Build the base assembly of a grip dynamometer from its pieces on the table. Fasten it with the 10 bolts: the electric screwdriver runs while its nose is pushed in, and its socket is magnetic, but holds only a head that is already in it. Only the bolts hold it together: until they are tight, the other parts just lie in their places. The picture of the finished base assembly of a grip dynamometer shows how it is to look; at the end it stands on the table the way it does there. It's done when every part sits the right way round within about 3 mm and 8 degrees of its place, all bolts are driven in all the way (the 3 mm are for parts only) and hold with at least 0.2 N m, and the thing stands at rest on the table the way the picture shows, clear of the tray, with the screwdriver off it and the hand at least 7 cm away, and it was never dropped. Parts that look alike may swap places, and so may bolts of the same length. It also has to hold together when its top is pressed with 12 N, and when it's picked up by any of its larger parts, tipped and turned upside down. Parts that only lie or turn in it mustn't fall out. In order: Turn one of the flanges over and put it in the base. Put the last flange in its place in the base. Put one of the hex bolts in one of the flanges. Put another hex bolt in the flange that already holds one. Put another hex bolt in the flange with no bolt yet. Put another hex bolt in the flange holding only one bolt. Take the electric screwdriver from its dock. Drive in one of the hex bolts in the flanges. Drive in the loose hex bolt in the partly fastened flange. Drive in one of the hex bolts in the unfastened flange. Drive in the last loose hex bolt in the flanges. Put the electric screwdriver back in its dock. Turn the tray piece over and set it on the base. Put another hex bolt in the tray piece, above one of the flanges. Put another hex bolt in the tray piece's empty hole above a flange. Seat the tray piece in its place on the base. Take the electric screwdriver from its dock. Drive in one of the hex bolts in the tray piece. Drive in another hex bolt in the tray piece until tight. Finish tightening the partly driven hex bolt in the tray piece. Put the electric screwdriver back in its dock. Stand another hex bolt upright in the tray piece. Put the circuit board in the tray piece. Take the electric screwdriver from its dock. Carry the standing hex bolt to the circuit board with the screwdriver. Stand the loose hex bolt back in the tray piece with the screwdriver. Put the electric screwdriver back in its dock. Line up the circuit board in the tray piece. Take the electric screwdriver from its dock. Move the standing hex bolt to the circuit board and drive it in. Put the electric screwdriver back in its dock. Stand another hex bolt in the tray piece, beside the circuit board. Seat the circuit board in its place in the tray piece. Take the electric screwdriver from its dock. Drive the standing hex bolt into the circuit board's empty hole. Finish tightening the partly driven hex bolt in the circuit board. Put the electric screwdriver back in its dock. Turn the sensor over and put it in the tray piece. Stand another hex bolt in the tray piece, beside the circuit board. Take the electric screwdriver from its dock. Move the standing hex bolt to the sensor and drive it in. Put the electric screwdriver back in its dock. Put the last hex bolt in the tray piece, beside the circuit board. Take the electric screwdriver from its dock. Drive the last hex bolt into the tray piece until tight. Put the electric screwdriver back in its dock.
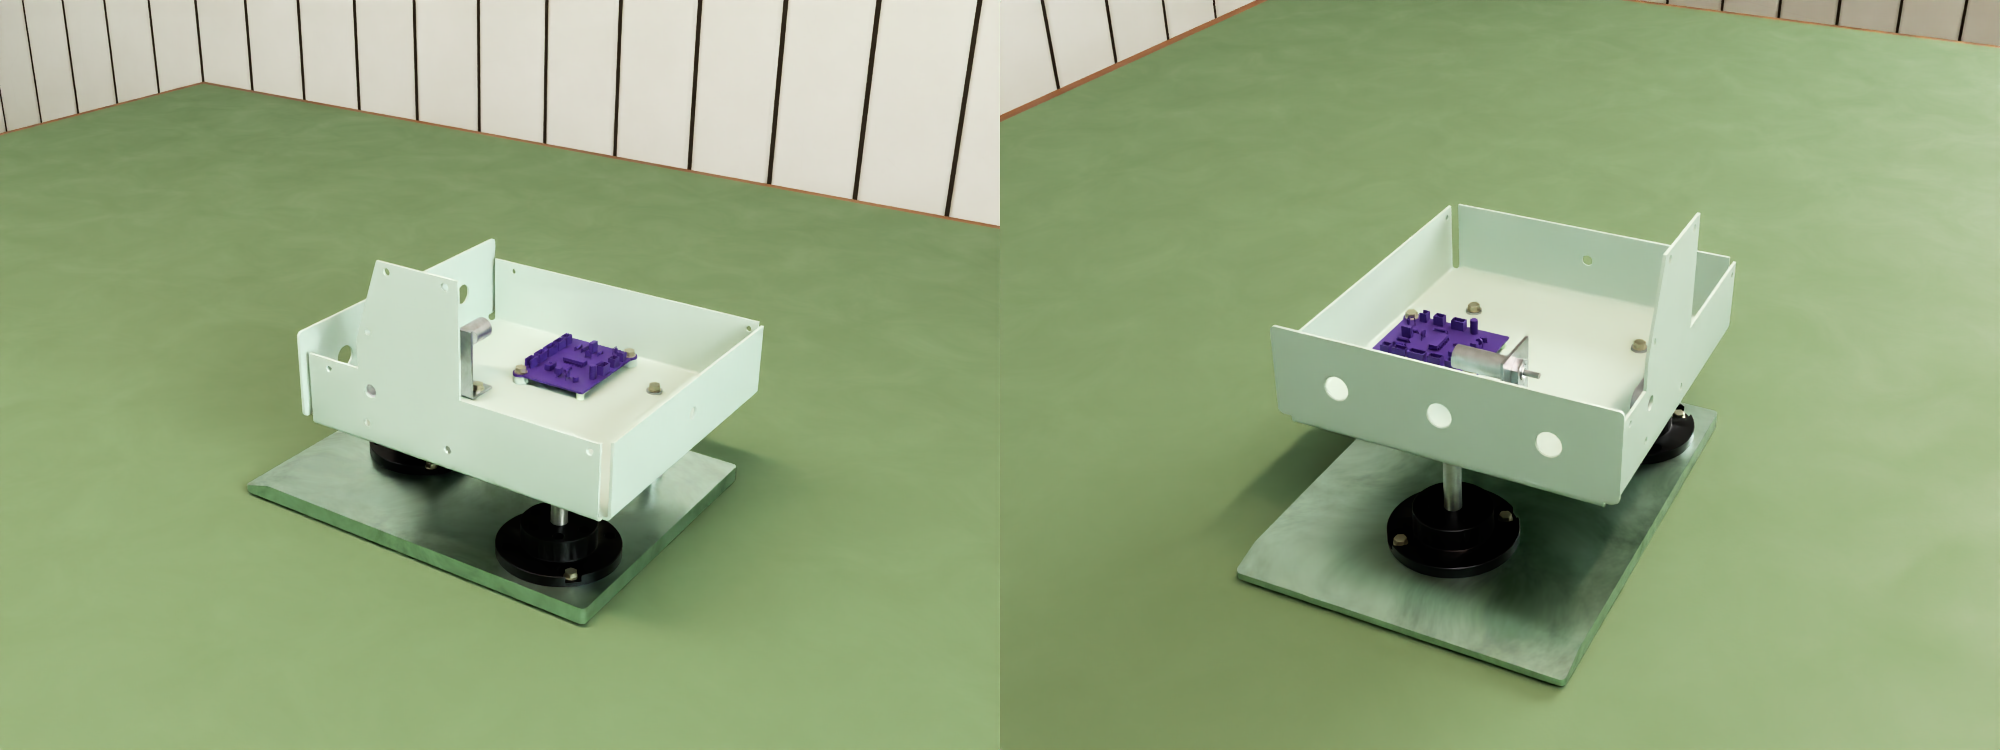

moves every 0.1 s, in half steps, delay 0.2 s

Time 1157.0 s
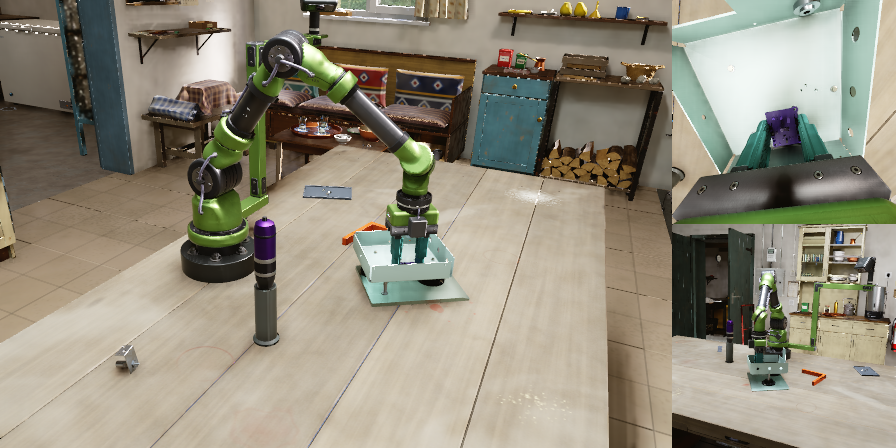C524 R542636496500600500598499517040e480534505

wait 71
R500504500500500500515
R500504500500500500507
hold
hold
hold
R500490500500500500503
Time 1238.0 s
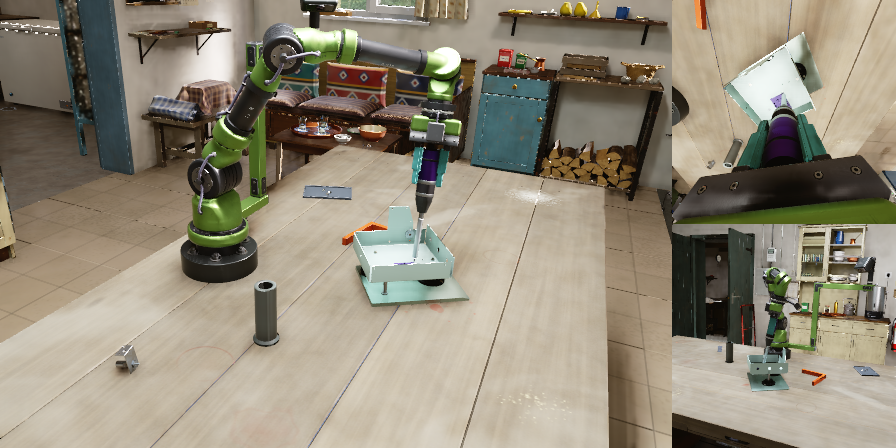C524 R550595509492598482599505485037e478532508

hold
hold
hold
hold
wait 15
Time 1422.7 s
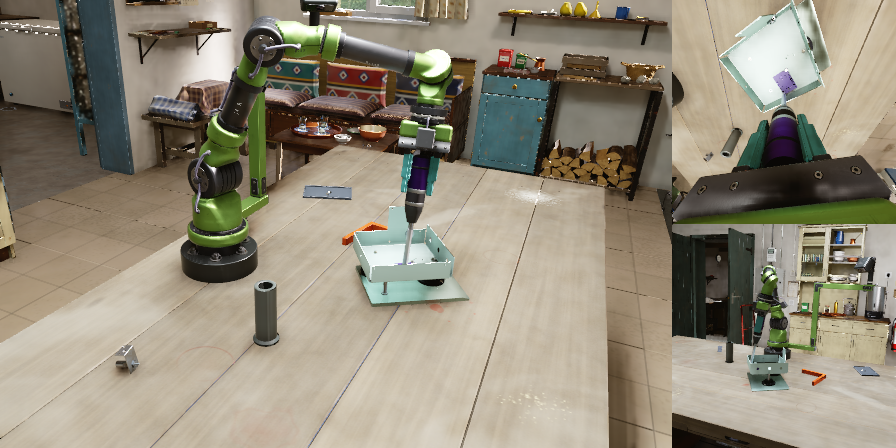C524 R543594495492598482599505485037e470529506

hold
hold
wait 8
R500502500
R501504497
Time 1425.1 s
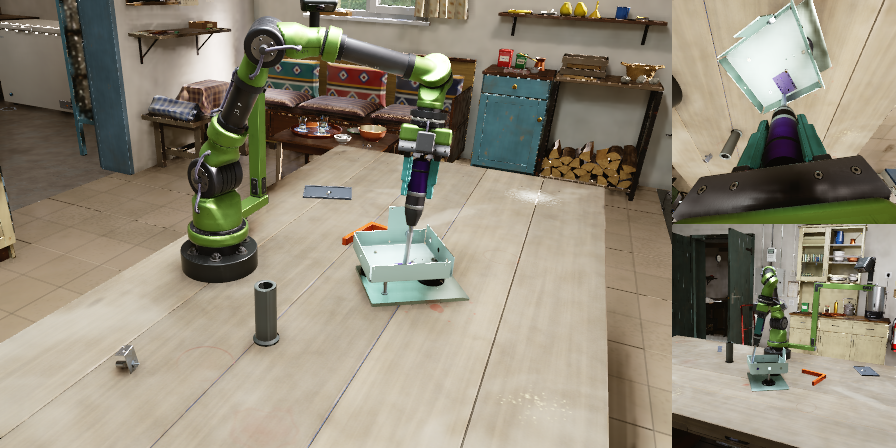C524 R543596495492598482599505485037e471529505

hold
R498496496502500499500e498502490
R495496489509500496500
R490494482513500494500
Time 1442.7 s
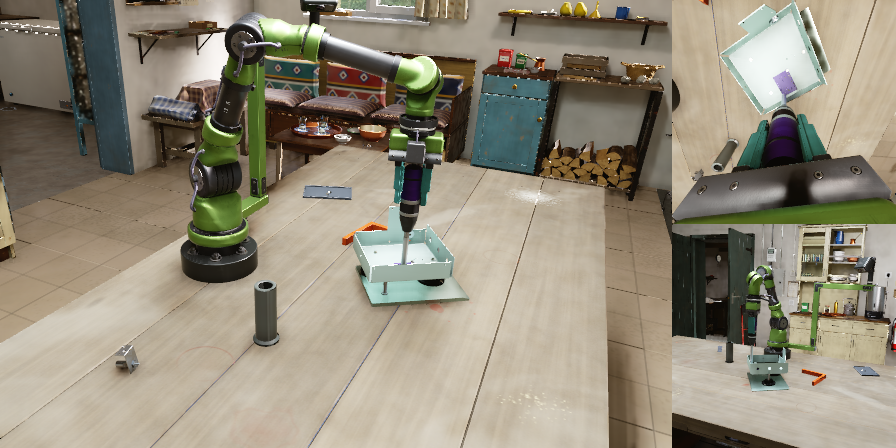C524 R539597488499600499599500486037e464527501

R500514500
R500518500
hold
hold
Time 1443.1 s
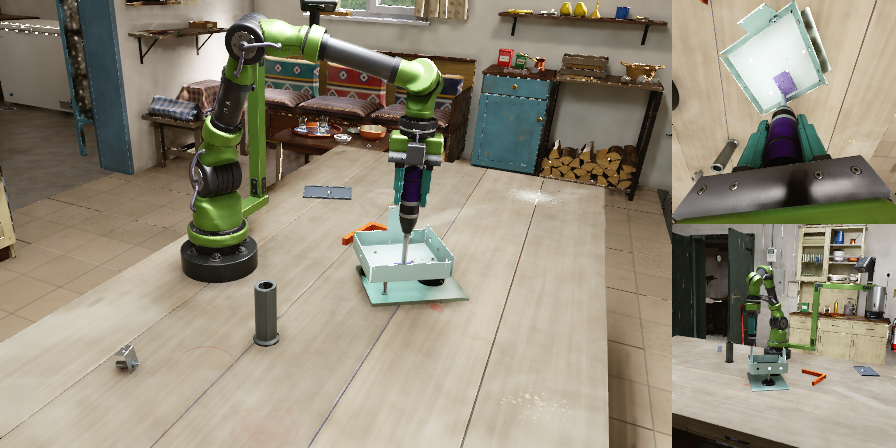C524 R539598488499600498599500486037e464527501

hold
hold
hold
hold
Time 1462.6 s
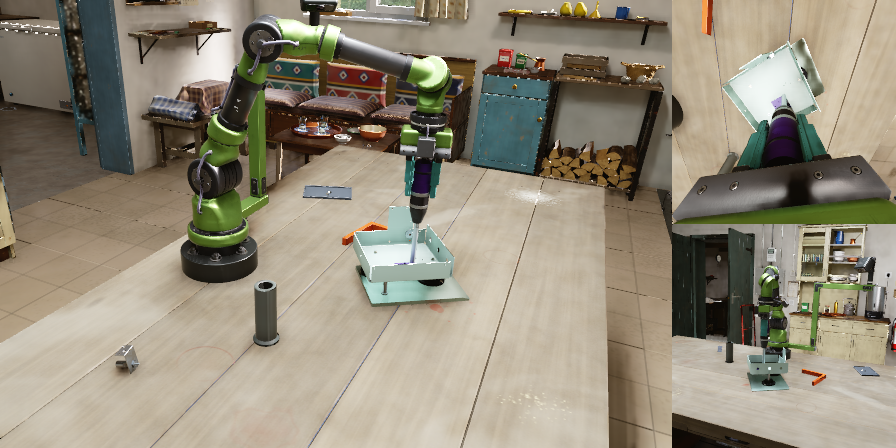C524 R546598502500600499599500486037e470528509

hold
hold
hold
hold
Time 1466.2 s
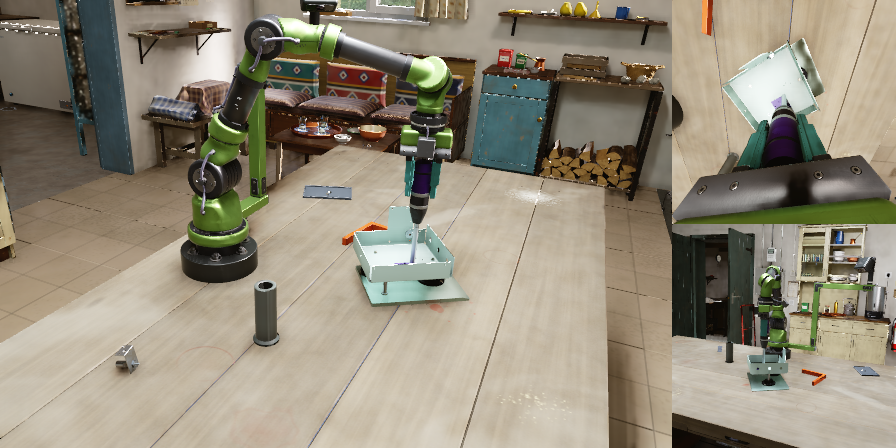C524 R546598502500600499599500486037e470527513

R492468492503498497500
R473460473516496491500
R452460453529492485500
R439468439535490480500
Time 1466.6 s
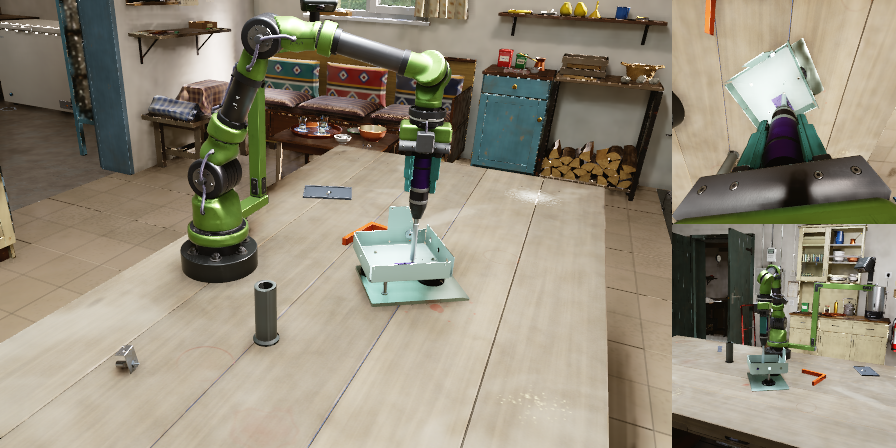C524 R542592498504600507599497488037e467526512

R433472435536488478500
R428472433529488477500
R421472434519490479500
R418474435507490482500
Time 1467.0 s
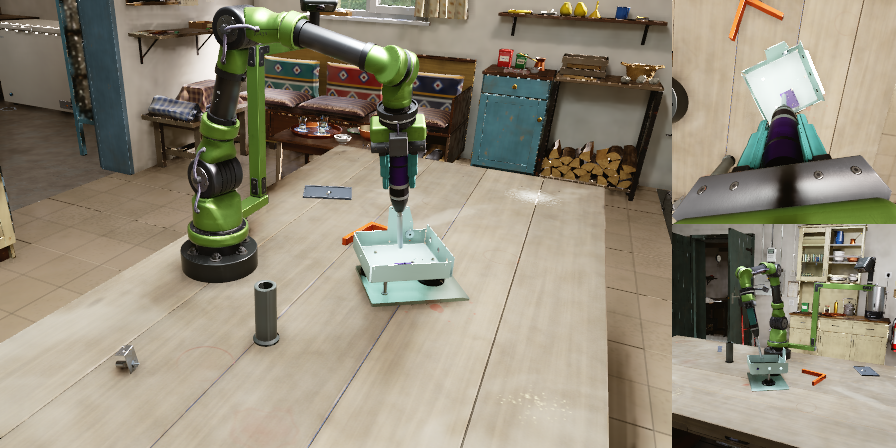C524 R529587486516594529599485493037e455523511

R413476435498490486500
R411478436492490486500
R408480439489490490500
R406478443482488499500
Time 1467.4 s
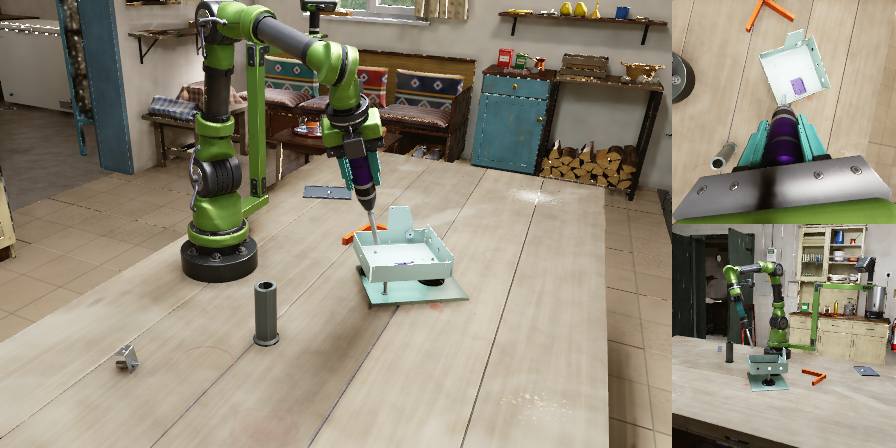C524 R509582471527591530596472501037e447521514

R403476446475488508500
R397476449469486520500
R394480452465486530500
R403490457467488534500
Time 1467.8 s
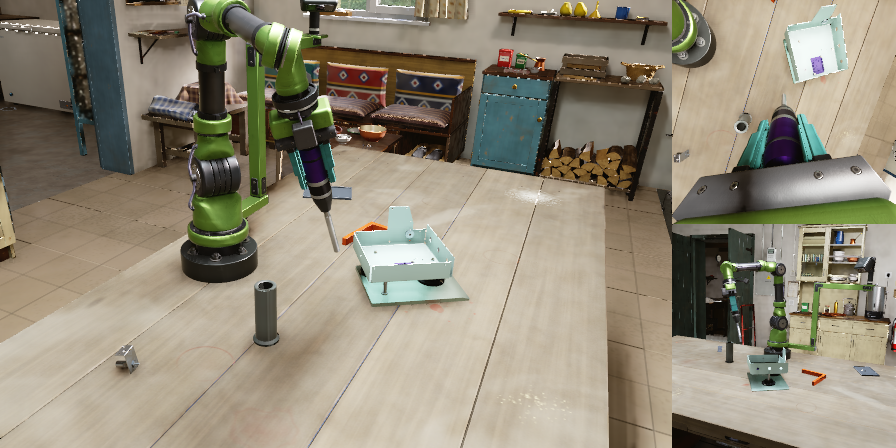C524 R488578460517597515597481514037e442521519

R421502464473490529500
R456518478484494518500
R485528491
R499520498
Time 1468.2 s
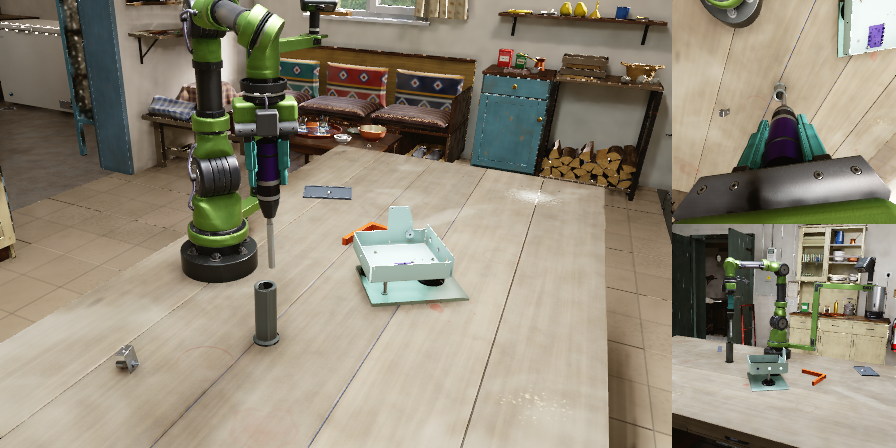C524 R474580454500600500598500521037e439521523

hold
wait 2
R500498500
hold
hold
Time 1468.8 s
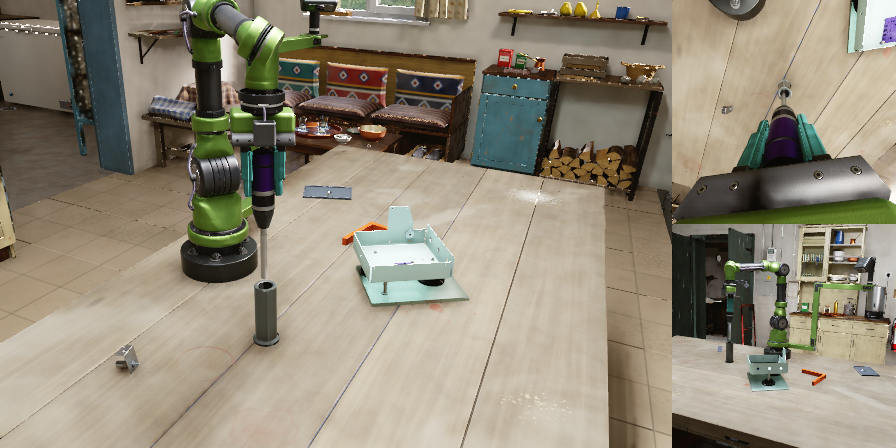C524 R474582454499600499598501521037e439521523

hold
R500502500
R500518500
R502538499501500502500
R502558499
R500572500
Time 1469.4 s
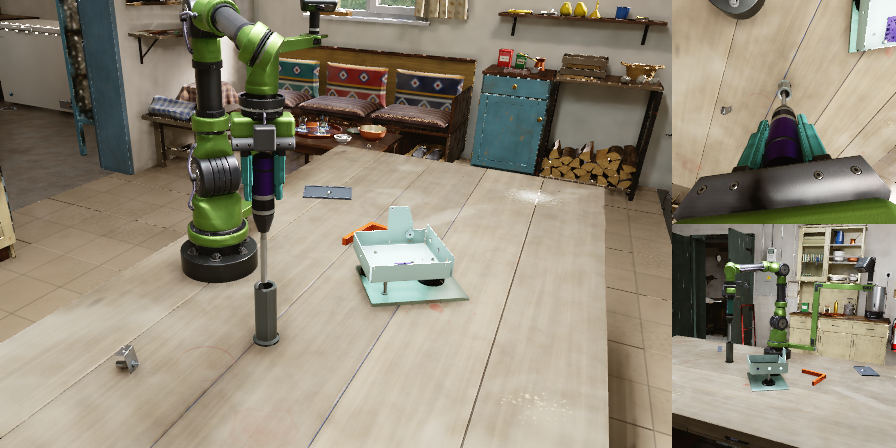C524 R474586453499600500598501521037e440521523

R501580502
R499578503
R499568503
R500554500
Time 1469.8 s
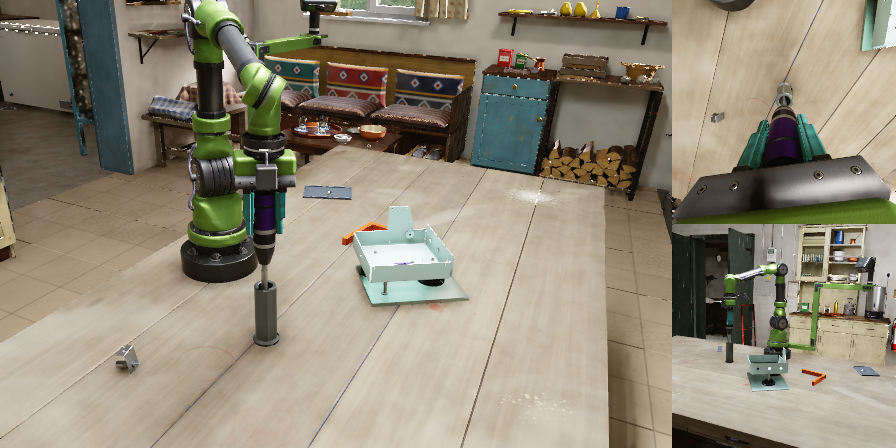C524 R474603454499600500598501522037e441521520

R499538498
R500524500
hold
R499500498498500501500
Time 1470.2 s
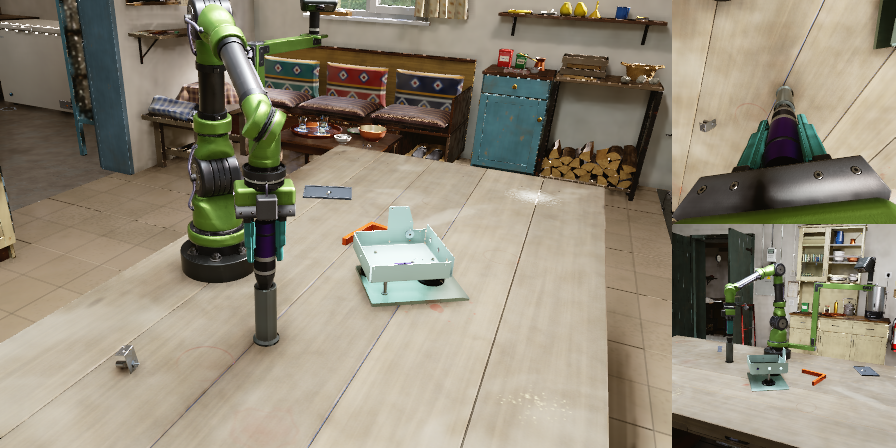C524 R475612454499600500598501521037e443521516

R499500498
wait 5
R499502498498500501515
R499502498498500501513
hold
hold
R500500500500500500510
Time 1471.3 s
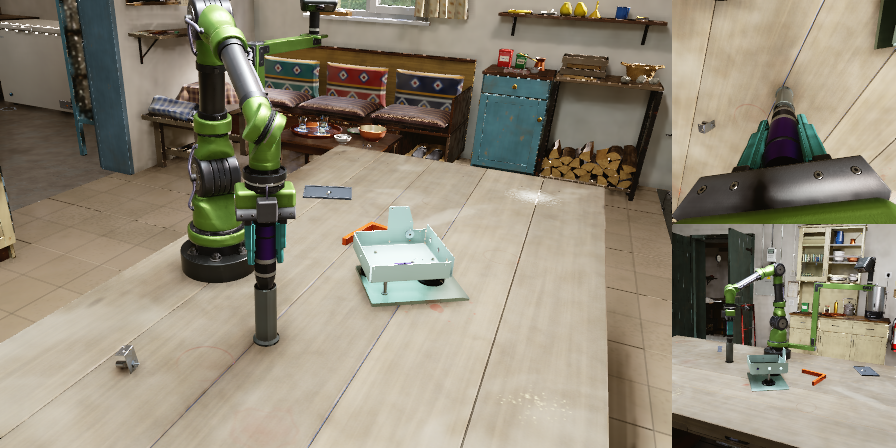C524 R475612454499600499598501521045e443521516

R501486502
R500468500
R502448499
R502436499
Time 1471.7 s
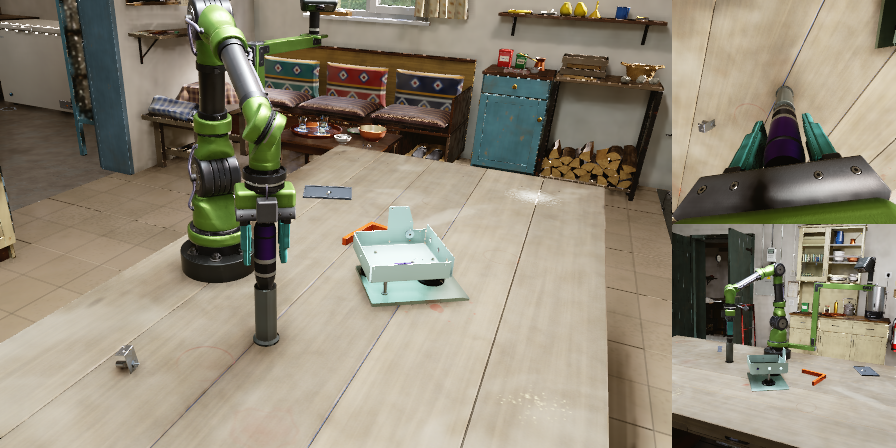C524 R475610454499600499598501521051e443521518

R502434499
R500438500
R498452501
R498466501
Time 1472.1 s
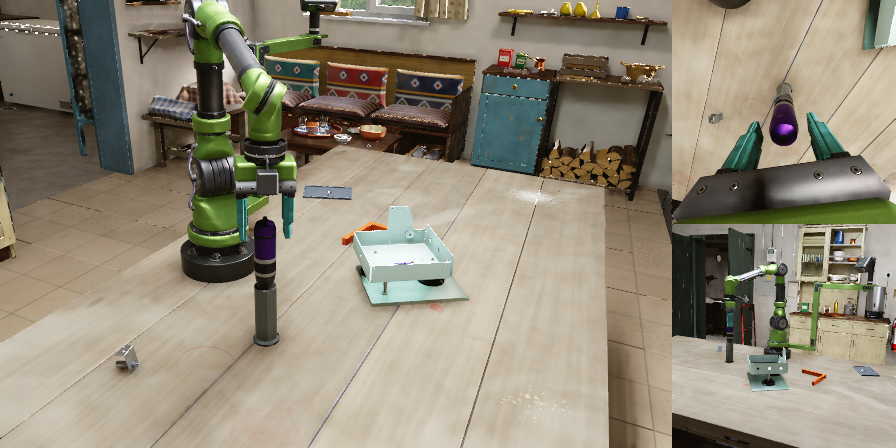C524 R475597453499600499598501521062e440521521

R500482500
hold
hold
hold
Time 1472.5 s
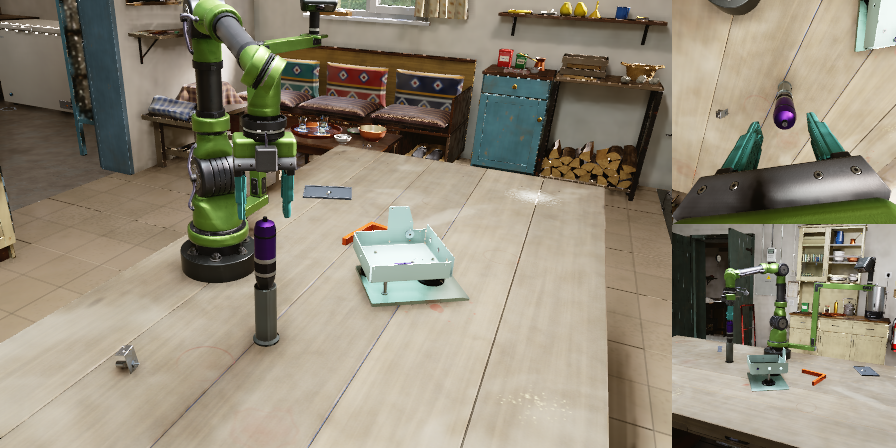C524 R475591454499600499598501521062e440521522

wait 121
R498492501
R497474497501496502500
R486460488501488508503
R466460476506474519500
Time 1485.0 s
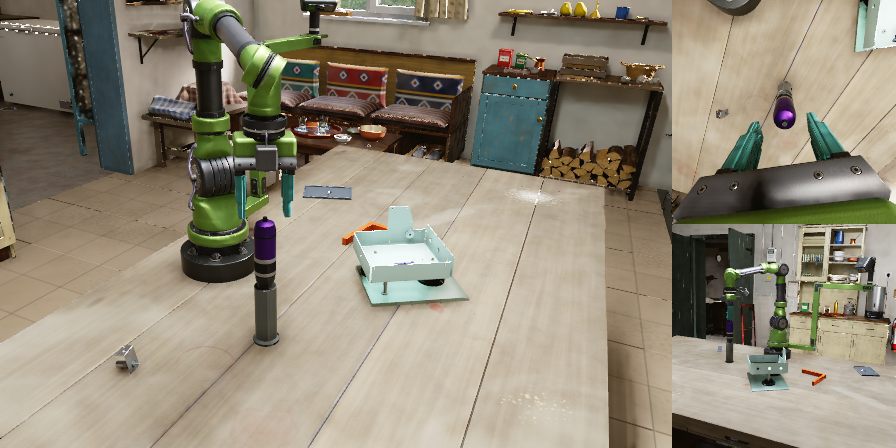C524 R474589453498600499597502522062e440521522

R446464467510460528495
R438470462514452533500
R433476461517450534493
R431482462520450535500
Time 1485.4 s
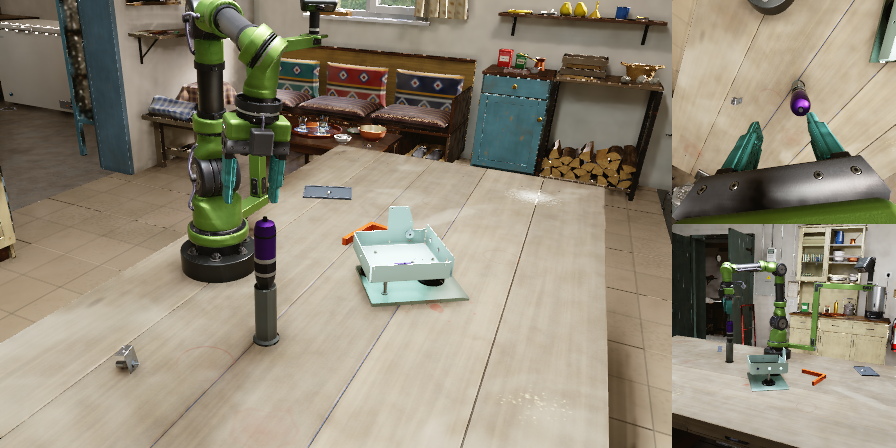C524 R464581447480598503587516547065e443521516

R429490463524452535500
R427504462528454534500
R429526463529456531500
R440554467527462527500
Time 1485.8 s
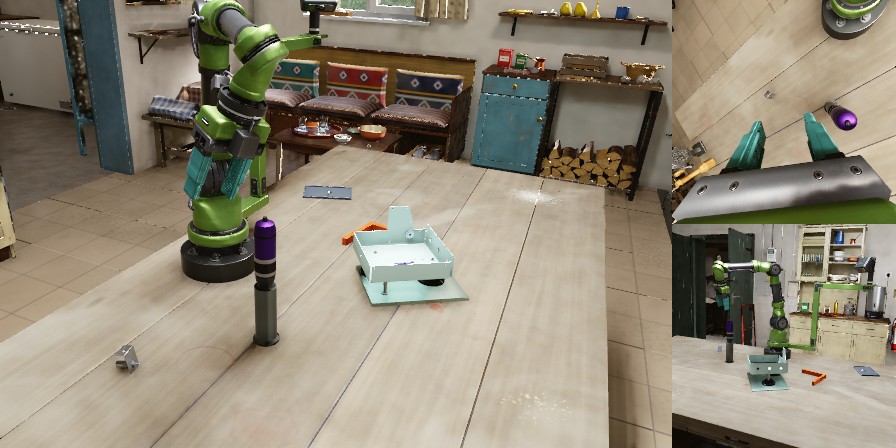C524 R451578440457590507563524574055e448523507

R451578473523470523503
R465592480518478516500
R477600486514484512500e511518454
R478602490513488510500
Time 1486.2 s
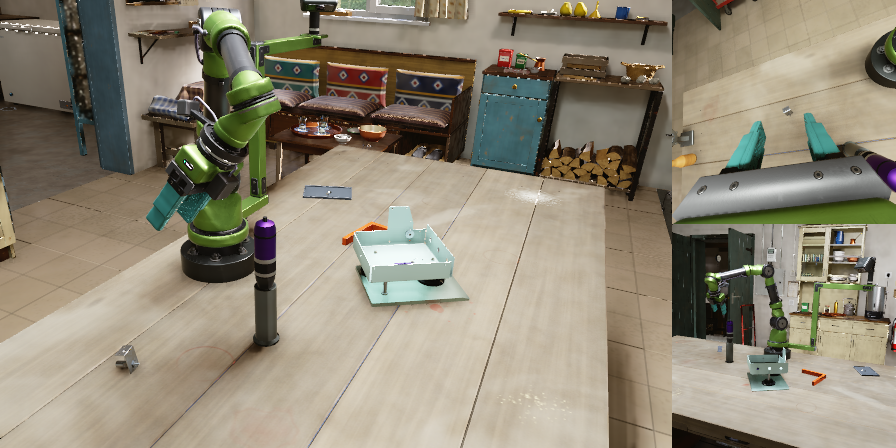C524 R439591433439579510537518591055e452526498

R476600491512488508503
R477598492512488508503
R477596492512488508503
R477598492513488510503
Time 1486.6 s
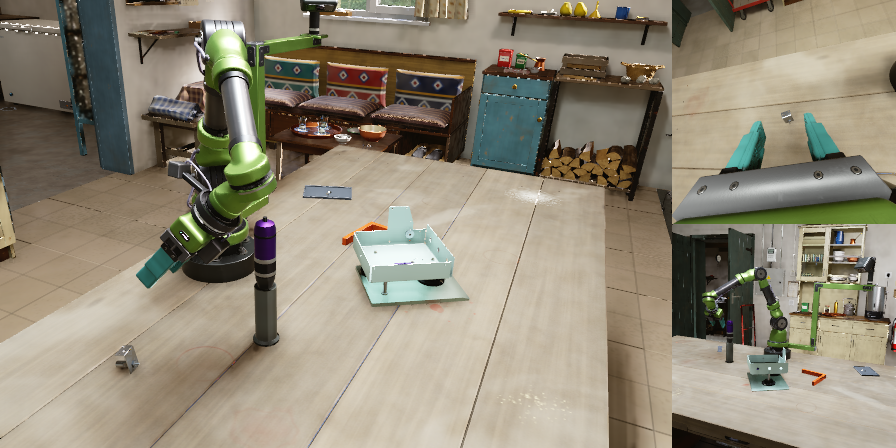C524 R434615431432572512526510596055e455531487

R478596494513488510495
R481588495510490509500
R481572495509492505500
R480548498
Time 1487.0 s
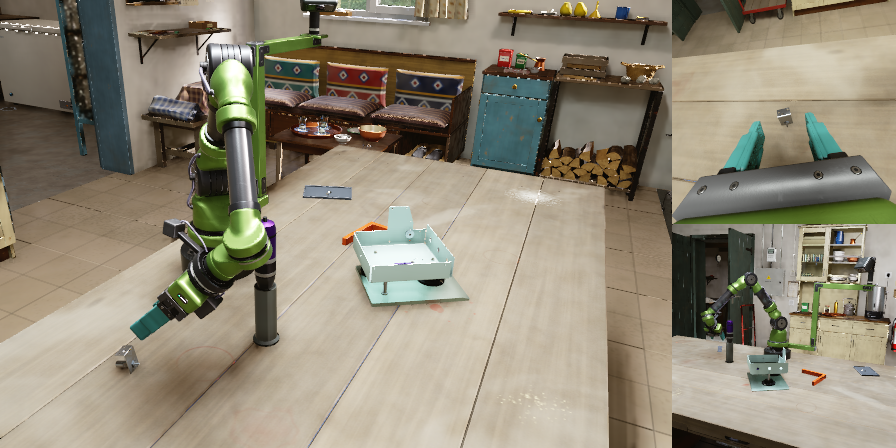C524 R430633430427567512519503598057e460541474

R481526502
R490512502500500500500
hold
hold
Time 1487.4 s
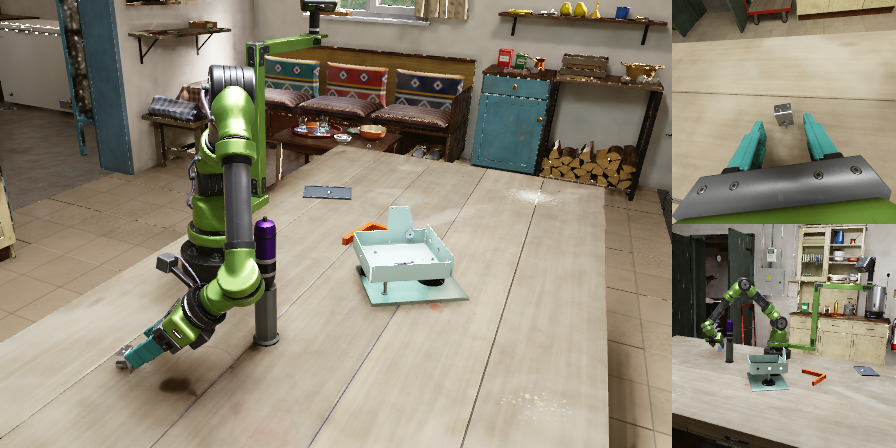C524 R426643430425565513516500599053e460544470

R500498500
hold
hold
hold
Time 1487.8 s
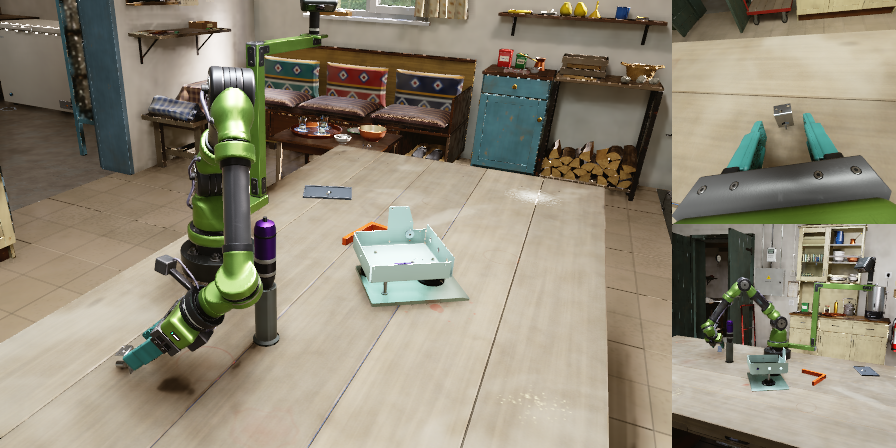C524 R426643430425565513516500599053e460544470

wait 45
R500500500500500500494
R492506501
R484514503
R478518505500500500495
R478518505500500500495
R481518502500500500495
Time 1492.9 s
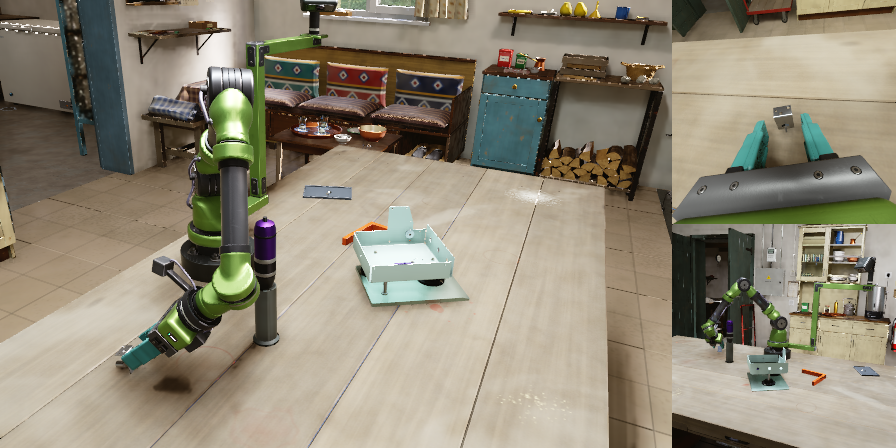C524 R423645431425565513517500599044e459545469

R483514501500500500494
R489508500
hold
hold
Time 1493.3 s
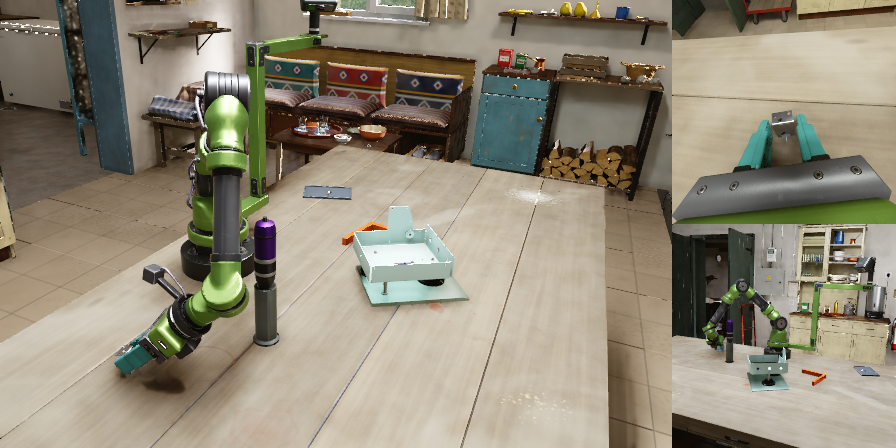C524 R420648431425565513516500599036e458547467

R501500502500500500495
hold
R502500499500500500495
hold
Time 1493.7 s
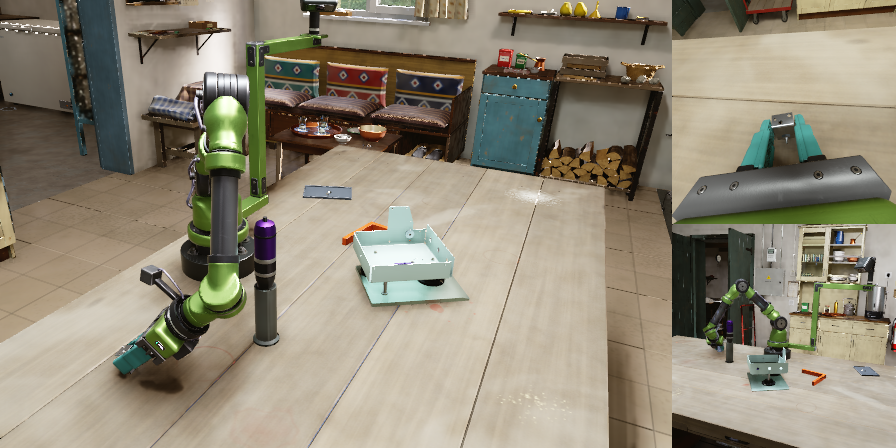C524 R419648431425565513516500599031e458546467

R500500500500500500495
hold
hold
hold
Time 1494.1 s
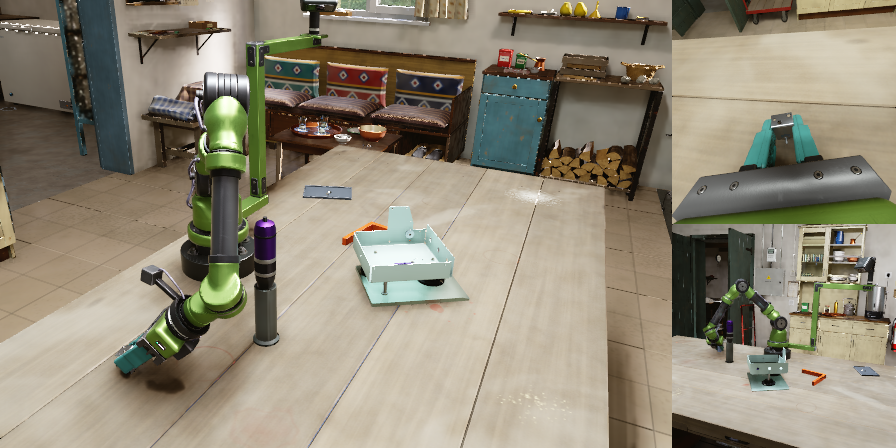C524 R420648431425565513516500599026e458547467

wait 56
R500494500
R502474499498500501500e490484513
R509452496494502501500
R525434492483508501500
R543422488470514500500
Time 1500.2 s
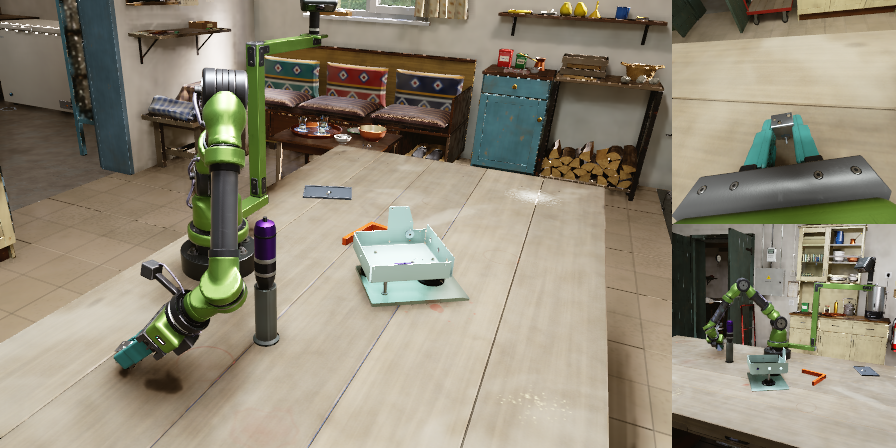C524 R420643431425565512517502599026e457543470

R555414487461516500500
R559412485458518499500
R561412485457520497500
R563414484455522496500
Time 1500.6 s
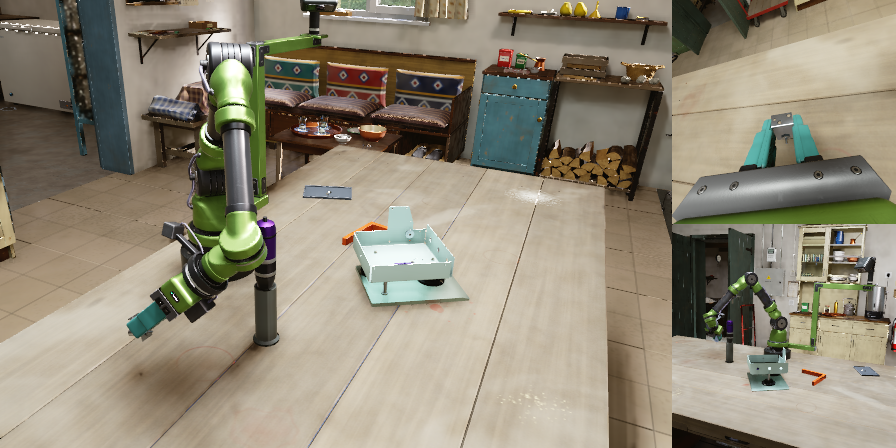C524 R433623427427568501530530591026e458534482

R569418483452522495500
R578426484449524494500
R588442486446526491500
R591456489442528488500
